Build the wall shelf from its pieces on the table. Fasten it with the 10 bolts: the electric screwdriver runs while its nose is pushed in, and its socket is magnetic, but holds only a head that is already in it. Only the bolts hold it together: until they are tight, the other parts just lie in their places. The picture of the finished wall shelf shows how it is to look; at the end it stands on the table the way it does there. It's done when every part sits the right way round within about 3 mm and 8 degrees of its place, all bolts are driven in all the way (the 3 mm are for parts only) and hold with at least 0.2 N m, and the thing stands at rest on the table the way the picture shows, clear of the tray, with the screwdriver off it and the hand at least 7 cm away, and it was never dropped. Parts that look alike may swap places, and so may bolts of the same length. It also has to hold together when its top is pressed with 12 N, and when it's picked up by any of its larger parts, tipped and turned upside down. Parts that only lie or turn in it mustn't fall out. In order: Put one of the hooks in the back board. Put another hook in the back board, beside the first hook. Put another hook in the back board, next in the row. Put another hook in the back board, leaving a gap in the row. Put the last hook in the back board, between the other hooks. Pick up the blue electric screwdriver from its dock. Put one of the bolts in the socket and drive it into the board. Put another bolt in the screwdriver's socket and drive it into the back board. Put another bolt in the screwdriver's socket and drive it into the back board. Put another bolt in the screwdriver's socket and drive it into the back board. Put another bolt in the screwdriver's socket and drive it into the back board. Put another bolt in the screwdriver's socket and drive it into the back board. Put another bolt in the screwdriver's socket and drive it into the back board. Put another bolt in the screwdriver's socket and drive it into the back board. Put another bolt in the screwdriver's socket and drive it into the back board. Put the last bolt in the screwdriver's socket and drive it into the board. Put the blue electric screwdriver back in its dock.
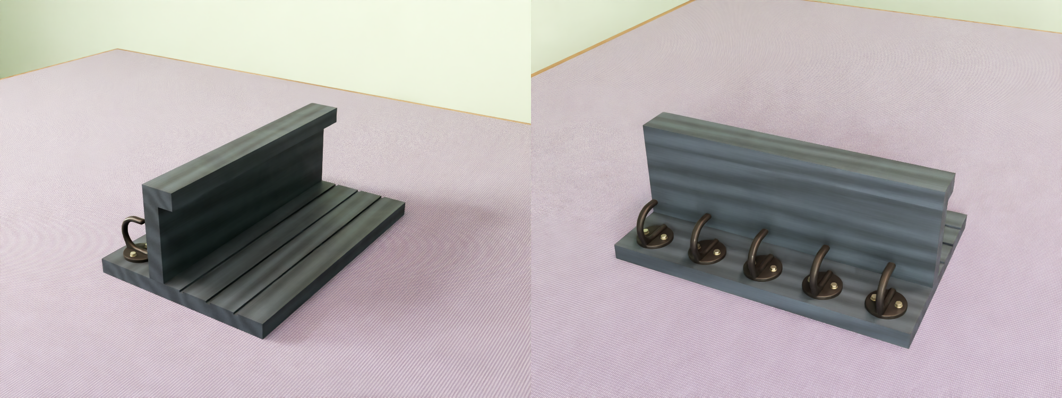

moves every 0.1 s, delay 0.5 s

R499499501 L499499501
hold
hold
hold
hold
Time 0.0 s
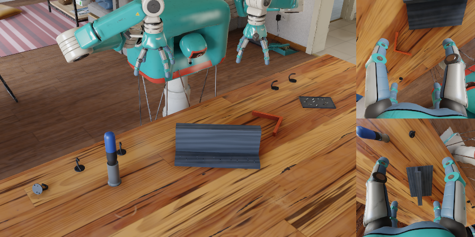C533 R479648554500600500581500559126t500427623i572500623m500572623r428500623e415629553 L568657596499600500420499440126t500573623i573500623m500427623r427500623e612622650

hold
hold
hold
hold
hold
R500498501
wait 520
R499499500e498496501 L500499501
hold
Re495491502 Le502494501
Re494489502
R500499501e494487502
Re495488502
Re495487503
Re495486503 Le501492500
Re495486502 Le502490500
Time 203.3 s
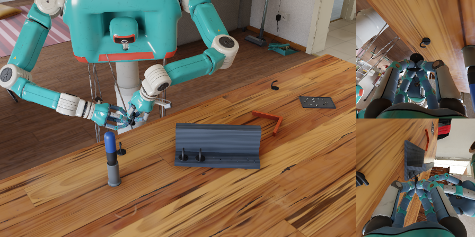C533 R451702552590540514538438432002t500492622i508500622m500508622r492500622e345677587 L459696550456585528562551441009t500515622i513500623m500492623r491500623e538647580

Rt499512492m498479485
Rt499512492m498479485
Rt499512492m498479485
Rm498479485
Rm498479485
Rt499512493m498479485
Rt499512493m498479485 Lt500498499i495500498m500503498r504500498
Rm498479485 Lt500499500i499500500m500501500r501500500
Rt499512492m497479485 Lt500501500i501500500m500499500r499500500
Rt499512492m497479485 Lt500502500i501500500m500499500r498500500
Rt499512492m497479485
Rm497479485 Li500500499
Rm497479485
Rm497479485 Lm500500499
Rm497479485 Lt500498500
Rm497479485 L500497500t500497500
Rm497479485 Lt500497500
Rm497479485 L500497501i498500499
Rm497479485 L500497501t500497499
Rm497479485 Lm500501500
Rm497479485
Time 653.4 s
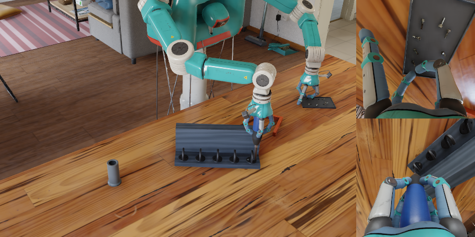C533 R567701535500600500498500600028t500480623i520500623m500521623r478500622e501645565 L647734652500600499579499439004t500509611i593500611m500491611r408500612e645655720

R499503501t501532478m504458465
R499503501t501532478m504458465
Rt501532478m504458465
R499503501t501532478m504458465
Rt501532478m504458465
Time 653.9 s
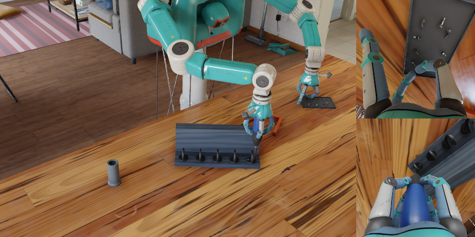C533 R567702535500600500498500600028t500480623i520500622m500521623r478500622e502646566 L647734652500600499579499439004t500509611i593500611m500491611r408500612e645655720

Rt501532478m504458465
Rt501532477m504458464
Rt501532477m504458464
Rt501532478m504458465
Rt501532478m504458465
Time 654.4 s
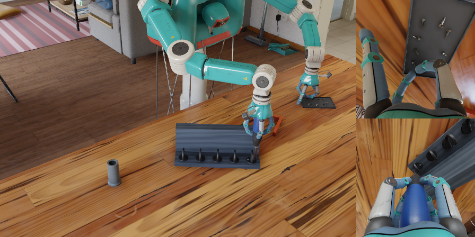C533 R567702535500600500498500600028t500480623i520500622m500521623r478500622e502646566 L647734652500600499579499439004t500509611i593500611m500491611r408500612e645655720

Rt501532478m504458465
Rt501532477m504458464
Rt501532477m504458464
Rt501532478m504458465
Rt501532478m504458465
Rt501532478m504458465
Rt501532477m504458464
Rt501532477m504458464
Rt501532478m504458465
Rt501532478m504458465
Rt501532478m504458465
Rt501532477m504458464
Rt501532477m504458464
Rt501532478m504458465
Rt501532478m504458465
Rt501532478m504458465
Rt501532478m504458465
Rt501532478m504458465
Rt501532478m504458465
Rt501532478m504458465
Rt501532478m504458465
Rt501532478m504458465
Rt501532478m504458465
Rt501532478m504458465
Rt501532478m504458465
Rt501532478m504458465
Rt501532478m504458465
Rt501532478m504458465
Rt501532478m504458465
Rt501532478m504458465
Rt501532478m504458465
Rt501532478m504458465
Rt501532478m504458465
Rt501532478m504458465
Rt501532478m504458465
Rt501532478m504458465
Rt501532478m504458465
Rt501532478m504458465
Rt501532478m504458465
Rt501532478m504458465
Rt501532478m504458465
Rt501532478m504458465
Rt501532478m504458465
Rt501532478m504458465
Rt501532478m504458465
Rt501532478m504458465
Rt501532478m504458465
Rt501532478m504458465
Rt501532478m504458465
Rt501532478m504458465
Rt501532478m504458465
Rt501532478m504458465
Rt501532478m504458465
Rt501532478m504458465
Rt501532478m504458465
Rt501532478m504458465
Rt501532478m504458465
Rt501532478m504458465
Rt501532478m504458465
Rt501532478m504458465
Rt501532478m504458465
Rt501532478m504458465
Rt501532478m504458465
Rt501532478m504458465
Rt501532478m504458465
Rt501532478m504458465
Rt501532478m504458465
Rt501532478m504458465
Rt501532478m504458465
Rt501532478m504458465
Rt501532478m504458465
Rt501532478m504458465
Rt501532478m504458465
Rt501532478m504458465
Rt501532478m504458465
Rt501532478m504458465
Rt501532478m504458465
Rt501532478m504458465
Rt501532478m504458465
Rt501532478m504458465
Rt501532478m504458465
Rt501532478m504458465
Rt501532478m504458465
Rt501532478m504458465
Rt501532478m504458465
Rt501532478m504458465
Rt501532478m504458465
Rt501532478m504458465
Rt501532478m504458465
Rt501532478m504458465
Rt501532478m504458465
Rt501532478m504458465
Rt501532478m504458465
Rt501532478m504458465
Rt501532478m504458465
Rt501532478m504458465
Rt501532478m504458465
Rt501532478m504458465
Rt501532478m504458465
Rt501532478m504458465
Rt501532478m504458465
Rt501532478m504458465
Rt501532478m504458465
Rt501532478m504458465
Rt501532478m504458465
Rt501532478m504458465
Rt501532478m504458465
Rt501532478m504458465
Rt501532478m504458465
Rt501532478m504458465
Rt501532478m504458465
Rt501532478m504458465
Rt501532478m504458465
Rt501532478m504458465
Rt501532478m504458465
Rt501532478m504458465
Rt501532478m504458465
Rt501532478m504458465
Rt501532478m504458465
Rt501532478m504458465
Rt501532478m504458465
Rt501532478m504458465
Rt501532478m504458465
Rt501532478m504458465
Rt501532478m504458465
Rt501532478m504458465
Rt501532478m504458465
Rt501532478m504458465
Rt501532478m504458465r539501470
Rt501532478m504458465r539501470
Rt501532478m504458465
Rt501532478m504458465
Rt501532478m504458465
Rt501532478m504458465 L501500501500502500500
Rt501532478m504458465 L502501501500503500500
Rt501532478m504458465 L502502502500503500500
Rt501532478m504458465 L501503502500503500500
Rt501532478m504458465 L501503502500503500500
Rt501532478m504458465 L501503502
Rt501532478m504458465 L500503501
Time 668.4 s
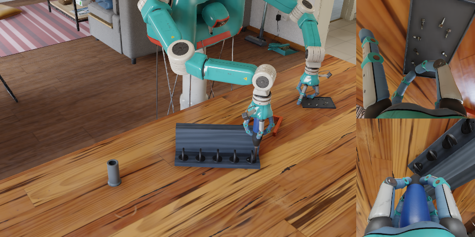C533 R567702535500600500498500600028t500480623i520500622m500521623r478500622e502646566 L647734652500600499579499438004t500509611i593500611m500491611r408500612e645655720

Rt501532478m504458465 L499503500
Rt501532478m504458465 L499502500
Rt501532478m504458465 L500501501
Rt501532478m504458465r539501470 L500501500
Rt501532478m504458465r539501470 L500501500
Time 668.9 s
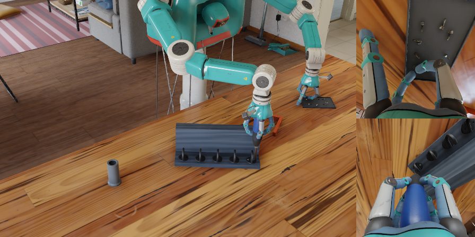C533 R567702535500600500498500600028t500480623i520500622m500521623r478500622e502646566 L648737653500600499575499434004t500509611i593500611m500491611r408500612e645656720

R500498500t501532478i458501463m504458465 L500499500
Rt501532478i458501463m504458465
Rt501532478i458501464m504458465
Rt501532478i458501464m504458465
Rt501532478m504458465
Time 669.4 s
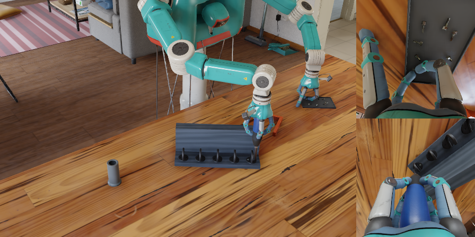C533 R567702535500600500498500600028t500480623i520500622m500521623r478500622e502646566 L648738653500600499575499434004t500509611i593500611m500491611r408500612e644657720

Rt501532478i458501463m504458465r539501469
Rt501532478i458501463m504458465r539501469 Lt500501501
Rt501532478i458501464m504458465
Rt501532478i458501464m504458465r539501470
Rt501532478i458501464m504458465r539501470
Rt501532478i458501463m504458465r539501469 L500500500
Rt501532478i458501463m504458465r539501469 L500501500t500497501m500504501
Rt501532478m504458465 Lt500496500
Rt501532478i458501464m504458465r539501470 Lt500495500m500505500
Rt501532478i458501464m504458465r539501470 Lt500500499i503500497m500501499
Rt501532478i458501463m504458465r539501469 Lt500498498i501500499m500504497r498500498
Rt501532478i458501463m504458465r539501469 Li499500501m500504496r501500501
Rt501532478i458501464m504458465r539501470 Li497500502m500505497r502500502
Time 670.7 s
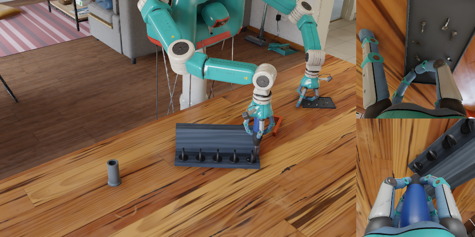C533 R567702535500600500498500600028t500480623i520500622m500521623r478500622e502645566 L648738653500600499576499434003t500508611i593500611m500492611r408500612e644657720

Rt501532478i458501464m504458465r539501470 L499498501i497500502r502500502
Rt501532478i458501463m504458465r539501469 L499495501r503500502
Rt501532478i458501463m504458465r539501469 L499492500t500497498i495500503
Rt501532478i458501464m504458465r539501470 L499490499i494500504r502500501
Rt501532478i458501464m504458465r539501470 L499490500
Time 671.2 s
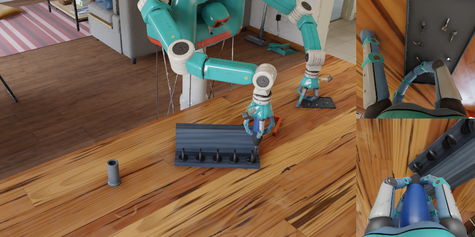C533 R567702535500600500498500600028t500480623i520500622m500521623r478500622e502645566 L648739653500600499575499434000t500506610i592500613m500494610r409500613e644657720

Rt501532478m504458465r539501469 L499490500i494500503r499500499
Rt501532478i458501463m504458465r539501469 L500492500i495500503
Rt501532478i458501463m504458465r539501469 L500496500i496500502
Rt501532478i458501464m504458465r539501470 Li496500502r497500498
Rt501532478i458501464m504458465r539501470
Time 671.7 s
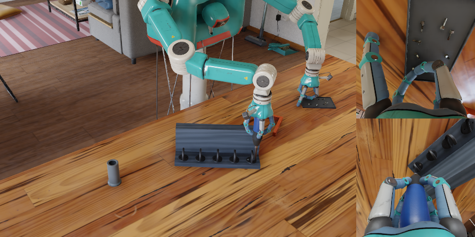C533 R567702535500600500498500600028t500480623i520500622m500521623r478500622e502645566 L648736653500600499575499434000t500506610i586500616m500495611r415500617e645656720

Rt501532478i458501464m504458465r539501470
Rt501532478i458501463m504458465r539501469
Rt501532478i458501463m504458465r539501469
Rt501532478i458501464m504458465r539501470
Rt501532478i458501464m504458465r539501469 Li501500500m500504497r497500498
Rt501532478i458501464m504458465r539501470 Lt500498499i502500499r496500497
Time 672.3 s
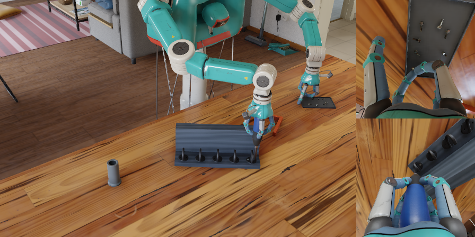C533 R567702535500600500498500600028t500480623i520500622m500521623r478500622e502645566 L648734653500600499575499434000t500506610i577500621m500495611r417500619e646655720

Rt501532478i458501463m504458465r539501469 Li503500498m500503498r495500497
Rt501532478i458501463m504458465r539501469 Li504500498
Rt501532478i458501464m504458465r539501470 Li504500498r495500496
Rt501532478i458501464m504458465r539501469 Li504500498
Rt501532478m504458465r539501469 Lr496500497
Rt501532478i458501463m504458465r539501469 Li502500498
Rt501532478i458501463m504458465r539501469 Li502500499
Rt501532478i458501464m504458465r539501470 Li502500499r496500497
Rt501532478i458501464m504458465r539501469
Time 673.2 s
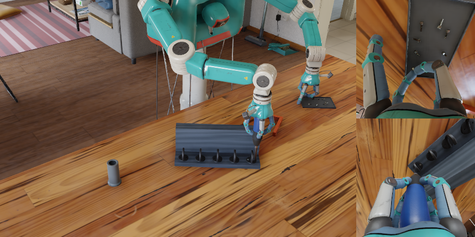C533 R567702535500600500498500600028t500480623i520500622m500521623r478500622e502645566 L648734653500600499575499434000t500506611i583500618m500495611r415500617e646655720

Rt501532478m504458465r539501469
Rt501532478i458501463m504458465r539501469 Lt500499499
Rt501532478i458501463m504458465r539501469
Rt501532478i458501464m504458465r539501470
Rt501532478i458501464m504458465r539501469
Rt501532478i458501463m504458465r539501469 Li501500499m500502498
Rt501532478i458501463m504458465r539501469
Rt501532478i458501464m504458465r539501470
Rt501532478i458501464m504458465r539501469
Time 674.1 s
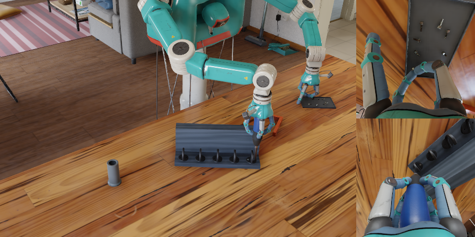C533 R567702535500600500498500600028t500480623i520500622m500521623r478500622e502645566 L648734653500600499575499434000t500506611i586500617m500495611r411500615e646655720

Rt501532478i458501463m504458465r539501469
Rt501532478i458501463m504458465r539501469
Rt501532478i458501464m504458465r539501470
Rt501532478i458501464m504458465r539501469
Rt501532478i458501463m504458465r539501469
Rt501532478i458501463m504458465r539501469
Rt501532478m504458465r539501469
Rt501532478i458501464m504458465r539501469
Rt501532478i458501464m504458465r539501469
Rt501532478i458501463m504458465r539501469
Rt501532478i458501463m504458465r539501469
Rt501532478m504458465r539501469
Rt501532478i458501464m504458465r539501469
Rt501532478i458501464m504458465r539501469
Rt501532478i458501463m504458465r539501469
Rt501532478i458501463m504458465r539501469
Rt501532478i458501463m504458465r539501469
Rt501532478i458501464m504458465r539501469
Rt501532478i458501464m504458465r539501469
Rt501532478i458501463m504458465r539501469
Rt501532478i458501463m504458465r539501469
Rt501532478i458501463m504458465r539501469
Rt501532478i458501464m504458465r539501469
Rt501532478i458501464m504458465r539501469
Rt501532478i458501463m504458465r539501469
Rt501532478i458501463m504458465r539501469
Rt501532478i458501463m504458465r539501469
Rt501532478i458501464m504458465r539501469
Rt501532478i458501464m504458465r539501469
Rt501532478i458501463m504458465r539501469
Rt501532478i458501463m504458465r539501469
Rt501532478i458501463m504458465r539501469
Rt501532478i458501464m504458465r539501469
Rt501532478i458501464m504458465r539501469
Rt501532478i458501463m504458465r539501469
Rt501532478i458501463m504458465r539501469 Lm500503498
Rt501532478i458501463m504458465r539501469
Rt501532478i458501464m504458465r539501469
Rt501532478i458501464m504458465r539501469
Rt501532478i458501463m504458465r539501469
Rt501532478i458501463m504458465r539501469
Rt501532478i458501463m504458465r539501469
Rt501532478i458501464m504458465r539501469
Rt501532478i458501464m504458465r539501469
Rt501532478i458501463m504458465r539501469
Rt501532478i458501463m504458465r539501469
Rt501532478i458501463m504458465r539501469
Rt501532478i458501463m504458465r539501469
Rt501532478i458501464m504458465r539501469
Rt501532478i458501464m504458465r539501469
Rt501532478i458501463m504458465r539501469
Rt501532478i458501463m504458465r539501469
Rt501532478i458501463m504458465r539501469
Rt501532478i458501463m504458465r539501469
Rt501532478i458501463m504458465r539501469
Rt501532478i458501463m504458465r539501469
Rt501532478i458501463m504458465r539501469
Rt501532478i458501463m504458465r539501469
Rt501532478i458501463m504458465r539501469
Rt501532478i458501463m504458465r539501469
Rt501532478i458501463m504458465r539501469
Rt501532478i458501463m504458465r539501469
Rt501532478i458501463m504458465r539501469
Rt501532478i458501463m504458465r539501469
Rt501532478i458501463m504458465r539501469
Rt501532478i458501463m504458465r539501469
Rt501532478i458501463m504458465r539501469
Rt501532478i458501463m504458465r539501469
Rt501532478i458501463m504458465r539501469
Rt501532478i458501463m504458465r539501469
Rt501532478i458501463m504458465r539501469
Rt501532478i458501463m504458465r539501469
Rt501532478i458501463m504458465r539501469
Rt501532478i458501463m504458465r539501469
Rt501532478i458501463m504458465r539501469
Rt501532478i458501463m504458465r539501469
Rt501532478i458501463m504458465r539501469
Rt501532478i458501463m504458465r539501469
Rt501532478i458501463m504458465r539501469
Rt501532478i458501463m504458465r539501469
Rt501532478i458501463m504458465r539501469
Rt501532478i458501463m504458465r539501469
R499497501t501532478i458501463m504458465r539501469 L500493500
R499491501t501532478i458501463m504458465r539501469 L500484500500501500500
R499484500t501532478i458501463m504458465r539501469 L494478496497508500500
R500475499t501532478i458501462m504458465r539501469 L481479488493520502500
R501470499t501532478i458501462m504458465r539501469 L470482482491531503500
R502464499t501532478i458501463m504458465r539501469 L464485477488538502500
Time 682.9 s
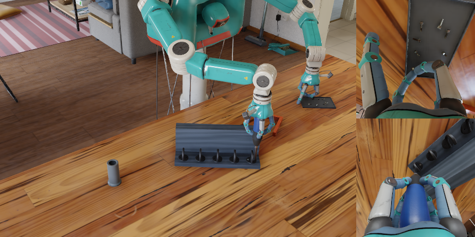C533 R567702535500600500498500600028t500480623i520500622m500521623r478500622e502645566 L648734653500600499575499434000t500506610i587500616m500495611r411500615e646655720

R502459499t501532478i458501463m504458465r539501469 L462486475486541501500
R500457500t501532478i458501463m504458465r539501469 L461486477485541499500
R498459503502500499500t501532478i458501462m504458465r539501469 L460487477483541497500
R496464506505500497500t501532478i458501462m504458465r539501469 L459489475482540495500
R492473511509501495500t501532478i458501463m504458465r539501469 L459489473482540493500
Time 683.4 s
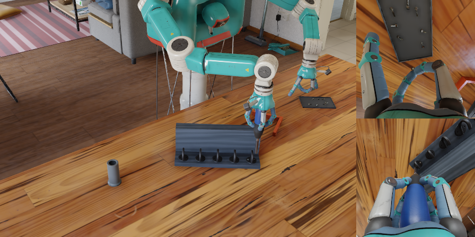C533 R568691534500600500498500600028t500480623i520500622m500521623r478500622e502642564 L638724646495599489548493413000t500506610i587500616m500495611r411500615e647651721

R485483516514501493500t501532478i458501463m504458465r539501469 L460489474481539491500
R479493522520501491500t501532478i458501462m504458465r539501469e468508493 L460489475480537490500
R476500527524502489500t501532478i458501462m504458465r539501469 L460489475480537488500
R476505530526502488500t501532478i458501462m504458465r539501469 L460489474479536486500
R478507531526502488500t501532478i458501463m504458465r539501469 L460489472478535485500
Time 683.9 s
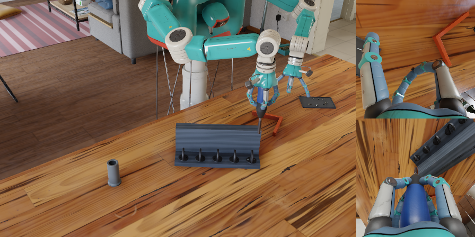C533 R567671535503600505499495600028t500480623i520500622m500521623r478500622e501633562 L616718631483593468473464411000t500506610i587500616m500495610r411500615e647652717

R481507529525502489500t501532478i458501463m504458465r539501469 L460488473477533484500e491499475
R484507527522501490500t501532478i458501462m504458465r539501469e474526508 L461487475476532482500
R489507525518501491500t501532478i458501462m504458465r539501469 L463487478476530481500
R496507523513500494500t501532478i458501463m504458465r539501469 L466488480477527482500
R501506522508500497500t501532478i458501463m504458465r539501469 L472490483480521484500
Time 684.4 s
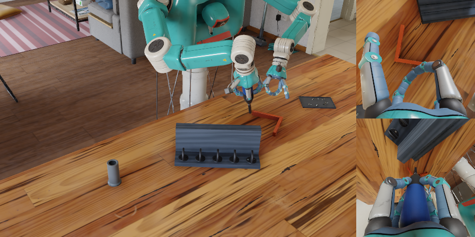C533 R556671549522587544497456590028t500480623i520500622m500521623r478500622e485641560 L594712616473582449417454469000t500506610i587500616m500495610r411500615e643653707

R505504519504500498500t501532478i458501463m504458465r539501469 L480493487486515488500
R505503516502500499500t501532478i458501462m504457464r539501469 L488494493491509493500
R506503513t501532478i458501462m504457464r539501469 L495496498
R505503510t501532478i458501463m504458465r539501469
R503501508t501532478i458501463m504458465r539501469 L500498501500500500500
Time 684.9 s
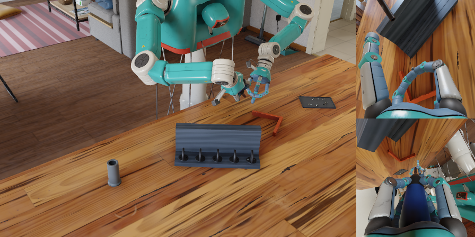C533 R551675564535564569489430570028t500480623i520500622m500521623r478500622e472655564 L574706603465567434408487536000t500506610i587500616m500495610r411500615e638653694

R501501506t501532478i458501463m504458465r539501469
R501501505t501532478i458501463m504457464r539501469
R501500504t501532478i458501463m504457464r539501469
Rt501532478i458501463m504458465r539501469
Rt501532478i458501463m504458465r539501469
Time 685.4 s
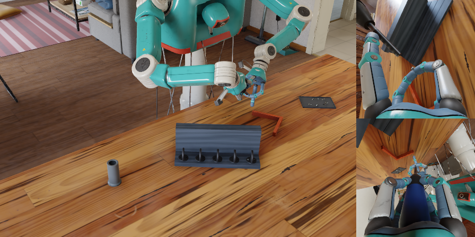C533 R554678571536561570488428569028t500480623i520500622m500521623r478500622e472659566 L570705600463562431412500547000t500506610i587500616m500495610r411500615e635654690

Rt501532478i458501463m504458465r539501469
Rt501532478i458501463m504457464r539501469
Rt501532478i458501463m504457464r539501469
Rt501532478i458501463m504458465r539501469
Rt501532478i458501463m504458465r539501469
Rt501532478i458501463m504458465r539501469
R499497501t501532478i458501463m504457464r539501469
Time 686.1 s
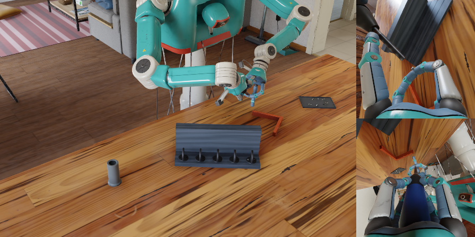C533 R555679572536561570488428569028t500480623i520500622m500521623r478500622e473660567 L570705600463562431412500547000t500506610i587500616m500495610r411500615e635653690

Rt501532478i458501463m504457464r539501469
Rt501532478i458501463m504458465r539501469
Rt501532478i458501463m504458465r539501469
Rt501532478i458501463m504458465r539501469
Rt501532478i458501463m504457465r539501469
Rt501532478i458501463m504457464r539501469
Rt501532478i458501463m504458465r539501469
Rt501532478i458501463m504458465r539501469
Rt501532478i458501463m504458465r539501469
Rt501532478i458501463m504457465r539501469
Rt501532478i458501463m504457465r539501469
Rt501532478i458501463m504458465r539501469
Rt501532478i458501463m504458465r539501469
Rt501532478i458501463m504458465r539501469
Rt501532478i458501463m504457465r539501469
Rt501532478i458501463m504457465r539501469
Rt501532478i458501463m504458465r539501469
Rt501532478i458501463m504458465r539501469
Rt501532478i458501463m504458465r539501469
Rt501532478i458501463m504457465r539501469
Rt501532478i458501463m504457465r539501469
Rt501532478i458501463m504458465r539501469
Rt501532478i458501463m504458465r539501469
Rt501532478i458501463m504458465r539501469
Rt501532478i458501463m504457465r539501469
Rt501532478i458501463m504457465r539501469
Rt501532478i458501463m504458465r539501469
Rt501532478i458501463m504458465r539501469
Rt501532478i458501463m504458465r539501469
Rt501532478i458501463m504457465r539501469
Rt501532478i458501463m504457465r539501469
Rt501532478i458501463m504458465r539501469
R500500502t501532478i458501463m504458465r539501469
R502503505t501532478i458501463m504458465r539501469
R503504507t501532478i458501463m504457465r539501469
R503503507t501532478i458501463m504457465r539501469
R502501505t501532478i458501463m504458465r539501469
R501500503t501532478i458501463m504458465r539501469
R501500503t501532478i458501463m504458465r539501469
R500500503t501532478i458501463m504457465r539501469
R500500502t501532478i458501463m504457465r539501469
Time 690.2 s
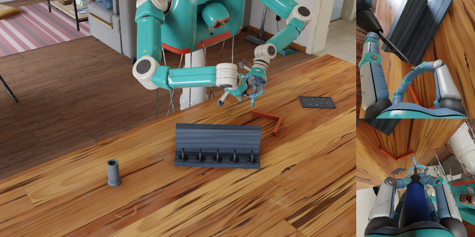C533 R556681574536562570488428569028t500480623i520500622m500521623r478500622e473662568 L570705600463562431412500547000t500506610i587500616m500495610r411500615e635653690

R500499502t501532478i458501463m504458465r539501469
R500499502t501532478i458501463m504458465r539501469
R500499502500501500500t501532478i458501463m504458465r539501469
R500499502502504504500t501532478i458501463m504458465r539501469
R500498502504509510500t501532478i458501463m504458465r539501469
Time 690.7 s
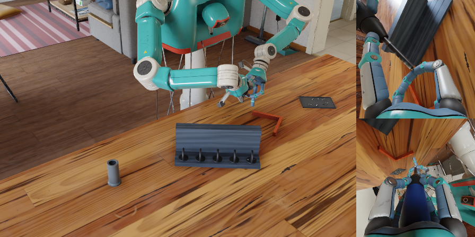C533 R557683576536561570488428569028t500480623i520500622m500521623r478500622e473663569 L570705600463562431412500547000t500506610i587500616m500495610r411500615e635653690

R500498502506511513500t501532478i458501463m504458465r539501469
R499497502507512513500t501532478i458501463m504458465r539501469
R499498502507512513500t501532478i458501463m504458465r539501469
R499498502507512514500t501532478i458501463m504458465r539501469
R500498501507512514500t501532478i458501463m504458465r539501469
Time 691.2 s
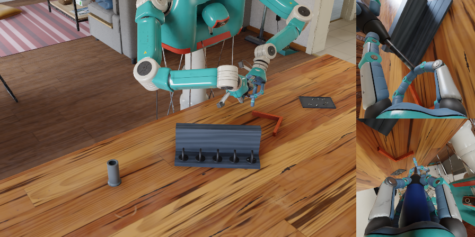C533 R557684576536561570492427568028t500480623i520500622m500521623r478500622e473663569 L570705600463562431412500547000t500506611i587500616m500495611r411500615e635654690

R500498501506511513500t501532478i458501462m504458465r539501469 L499497500
R500498501506511513500t501532478i458501463m504458465r539501469
R499497502507512513500t501532478i458501463m504458465r539501469
R499498502507512513500t501532478i458501463m504458465r539501469
R499498502507512514500t501532478i458501463m504458465r539501469e498495497
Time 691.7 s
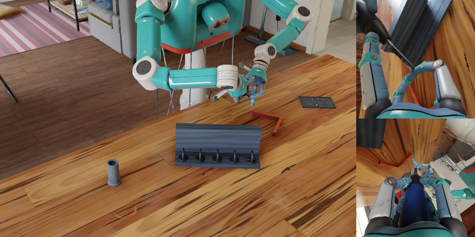C533 R557684577536562570526421556028t500480623i520500622m500521623r478500622e472662568 L570705600463562431412500547000t500506611i587500616m500495611r411500615e635654690

R500498502507512514500t501532478i458501463m504458465r539501469
R500498501506511513500t501532478i458501463m504458465r539501469
R500497501506511513500t501532478i458501463m504458465r539501469
R500497502507512513500t501532478i458501463m504458466r539501469
R500498502507512513500t501532478i458501463m504458465r539501469
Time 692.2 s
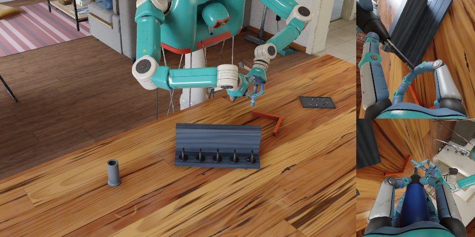C533 R557684577536562570556426536028t500480623i520500622m500521623r478500622e472661568 L570705600463562431412500547000t500506611i587500616m500495610r411500615e635654690

R500499502506511513500t501532478i458501463m504458465r539501469
R500499502504507509500t501532478i458501463m504458465r539501469
Rt501532478i458501463m504458465r539501469
Rt501532478i458501463m504458466r539501469
R499499502500500500500t501532478i458501463m504458466r539501469
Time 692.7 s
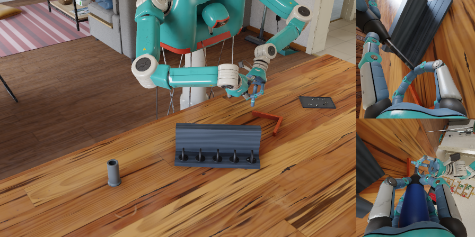C533 R558683577536562570579440512028t500480623i520500622m500521623r478500622e471659567 L570705600463562431412500547000t500506610i587500616m500495610r411500615e635654690

Rt501532478i458501463m504458466r539501469
Rt501532478i458501463m504458466r539501469
Rt501532478i458501463m504458466r539501469
Rt501532478i458501463m504458466r539501469
Rt501532478i458501463m504458466r540501469
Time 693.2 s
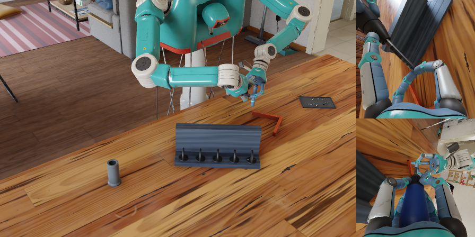C533 R558684577535562570587451499028t500480623i520500622m500521623r478500622e471659566 L570705600463562431412500547000t500506610i587500616m500495610r411500615e635654690

R500498502497496495500t501532478i458501463m504458466r540501469
R499497502494491490500t501532478i458501463m504458466r540501469
R499497501493488487500t501532478i458501463m504458465r540501469
R500498501493487486500t501532478i458501463m504458465r540501469 Lm500502499
R500499501493488486500t501532478i458501463m504458465r540501469
R500498500493488486500t501532478i458501463m504458465r540501469
R499498500493488486500t501532478i458501463m504458465r540501469
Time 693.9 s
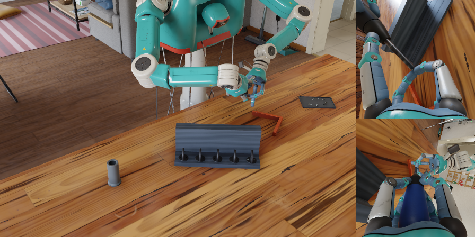C533 R558684577536562570585447503028t500480623i520500622m500521623r478500622e471659566 L570705600463562431412500547000t500506611i587500616m500495610r411500615e635654690

R499499501493488486500t501532478i458501463m504457465r540501469
R498498501493488486500t501532478i458501463m504458465r540501469
R498497501493488486500t501532478i458501463m504458465r540501469
R500497501493488486500t501532478i458501463m504458465r540501469
R501497501493488487500t501532478i458501463m504457465r540501469
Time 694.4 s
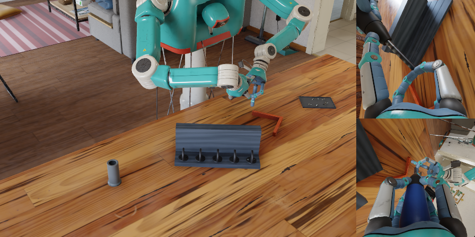C533 R558684577536562570565430529028t500480623i520500622m500521623r478500622e472660567 L570705600463562431412500547000t500505610i587500616m500496610r411500615e635653690

R501497501493488487500t501532478i458501463m504457465r540501469
R501498501494488486500t501532478i458501463m504457465r540501469
R500499501494488486500t501532478i458501463m504457464r540501469
R498499501493489487500t501532478i458501464m504457465r540501469
R498499502493489487500t501532478i458501464m504457465r540501469
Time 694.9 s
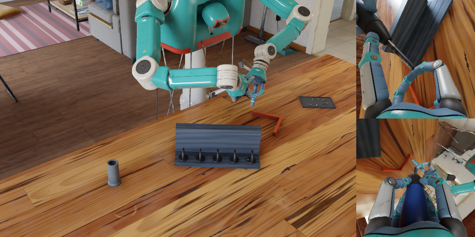C533 R557684577536562570536422551028t500480623i520500622m500521623r478500622e472662568 L570705600463562431412500547000t500506610i587500616m500496610r411500615e635653690

R499499502493488487500t501532478i458501463m504457465r539501469
R500498502496491491500t501532478i458501463m504457465r539501469
R500498502499497496500t501532478i458501463m504457464r539501469
R499498502500500499500t501532478i458501463m504457464r539501469 L499497500
Rt501532478i458501464m504457465r539501469
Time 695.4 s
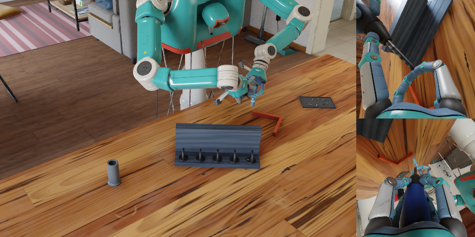C533 R557685577536562570504424565028t500480623i520500622m500521623r478500622e473663569 L570705600463562431412500547000t500506610i587500616m500496610r411500615e635653690

Rt501532478i458501464m504457465r539501469
Rt501532478i458501463m504457464r539501469
Rt501532478i458501463m504457464r539501469
Rt501532478i458501463m504457464r539501469
Rt501532478i458501464m504457465r539501469
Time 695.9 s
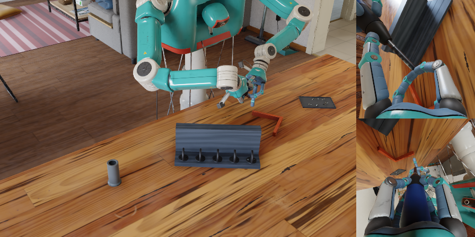C533 R557685577536562570488429569028t500480623i520500622m500521623r478500622e473664570 L570705600463562431412500547000t500505610i587500616m500496610r411500615e635654690

R500498501t501532478i458501464m504457465r539501469
R499496499t501532478i458501463m504457464r539501469
R497492496t501532478i458501463m504457464r539501469
R495488492500500500500t501532478i458501463m504457464r540501469
R494486490t501532478i458501464m504457465r540501469
R496488493t501532478i458501464m504457465r540501469
R498493497t501532478i458501464m504457465r540501469 L499499501
Rt501532478i458501463m504457464r540501469
Rt501532478i458501463m504457464r540501469
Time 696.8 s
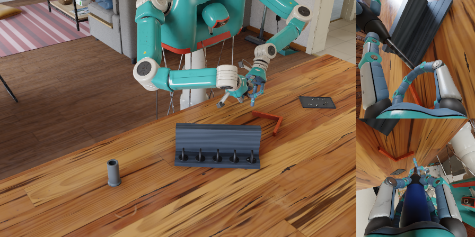C533 R556683576536562570489428569028t500480623i520500622m500521623r478500622e473664569 L570705600463562431412500547000t500505610i587500616m500496610r411500615e635653690

Rt501532478i458501464m504457465r540501469
Rt501532478i458501464m504457465r540501469
Rt501532477i458501463m504457464r540501468
Rt501532478i458501463m504457464r540501469
Rt501532478i458501464m504457465r540501469
Rt501532478i458501464m504457465r540501469
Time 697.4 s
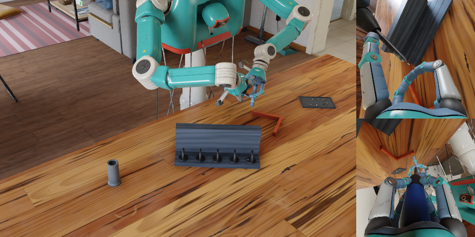C533 R555680573536562570489428569028t500480623i520500622m500521623r478500622e473661568 L570705600463562431412500547000t500505610i587500616m500496610r411500615e635654690

Rt501532477i458501463m503457464r540501468
Rt501532478i458501463m503457464r540501468
Rt501532478i458501464m503457465r540501469
Rt501532478i458501464m504458465r540501469
Rt501532477i458501463m503457464r540501468
Rt501532478i458501463m503457464r540501468
Rt501532478i458501464m503457465r540501469
Rt501532478i458501464m504457465r540501469
Rt501532477i458501463m503457464r540501468
Rt501532478i458501463m503457464r540501468
Rt501532478i458501464m503457465r540501469
Rt501532478i458501464m503457465r540501469
Rt501532477i458501463m503457464r540501468
Rt501532478i458501463m503457464r540501468
Rt501532478i458501464m503457465r540501469
